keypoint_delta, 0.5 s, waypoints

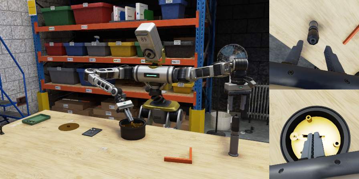R -37 502 1342, 43 71 -56, -79 0 -61, 2. L 482 352 1070, 0 100 0, -100 0 -9, 50. Base. Camera 602, -1 23 97, 100 3 0

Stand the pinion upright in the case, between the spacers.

R501509502495502497503502503 L500500500
